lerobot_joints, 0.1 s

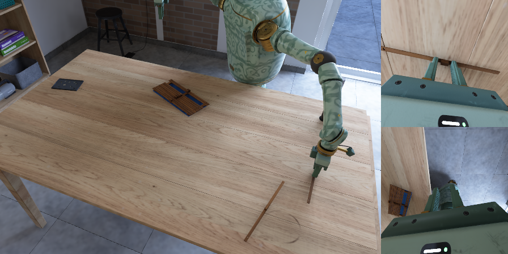R joints 122 60 -87 104 153 -133 -59, 490 -320 267, 1 0 -100, -45 -89 0, 27. L joints 67 106 -105 55 151 -68 -90, 141 791 19, 0 0 -100, 69 72 0, 31. Torso joints 217. Base. Camera 863 1333 948, -23 -69 -68, -95 31 1
{"right_j1.pos": 121.8, "right_j2.pos": 60.1, "right_j3.pos": -87.5, "right_j4.pos": 103.7, "right_j5.pos": 152.6, "right_j6.pos": -133.3, "right_j7.pos": -58.6, "right_grip.pos": 24, "left_j1.pos": 67.0, "left_j2.pos": 105.7, "left_j3.pos": -105.1, "left_j4.pos": 54.6, "left_j5.pos": 151.2, "left_j6.pos": -67.9, "left_j7.pos": -90.4, "left_grip.pos": 29, "t1.pos": 217.5, "forward.pos": 0.0, "left.pos": 0.0, "turn_left.pos": 0.0}

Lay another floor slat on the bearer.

{"right_j1.pos": 121.7, "right_j2.pos": 60.2, "right_j3.pos": -87.3, "right_j4.pos": 103.7, "right_j5.pos": 152.6, "right_j6.pos": -133.1, "right_j7.pos": -58.8, "right_grip.pos": 24, "left_j1.pos": 67.4, "left_j2.pos": 105.3, "left_j3.pos": -106.0, "left_j4.pos": 53.3, "left_j5.pos": 152.1, "left_j6.pos": -68.4, "left_j7.pos": -91.3, "left_grip.pos": 29, "t1.pos": 217.4, "forward.pos": 0.0, "left.pos": 0.1, "turn_left.pos": 0.0}
